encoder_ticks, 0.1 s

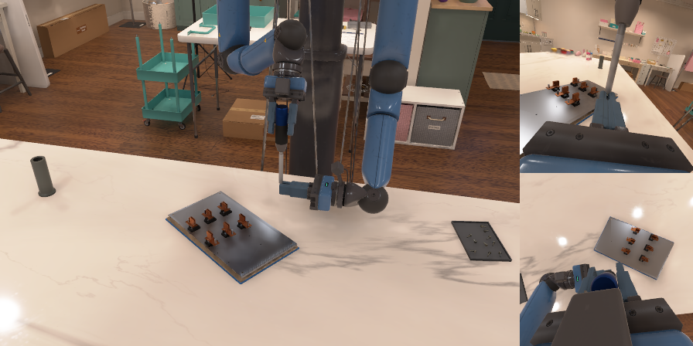R joints -44 -9 130 -20 -97 38, 389 -21 264, 51 2 -86, 0 -100 -2, 36. L joints -1 8 41 90 -89 49, 380 -10 94, 0 -100 -1, -100 0 0, 3. Torso joints 785. Camera 1369 166 747, -83 -20 -52, -24 97 0
1544,1949,3524,1818,945,2476,36,2040,2137,2511,3072,1032,2603,3,785

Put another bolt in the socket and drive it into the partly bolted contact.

1542,1946,3524,1817,947,2480,0,2040,2137,2513,3074,1030,2604,6,785
